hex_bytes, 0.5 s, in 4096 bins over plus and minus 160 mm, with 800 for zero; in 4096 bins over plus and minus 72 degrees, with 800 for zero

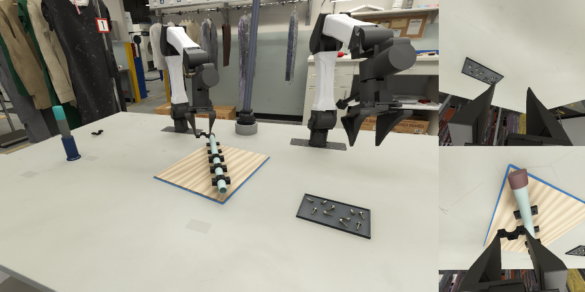R -73 300 793, -2 94 -33, 100 2 0, 48. L 365 255 563, -3 91 -42, 100 0 -6, 61. Camera 381, -2 41 91, 100 4 0

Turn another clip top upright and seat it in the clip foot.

8829517FB7C47F77536498008008008008008002E7
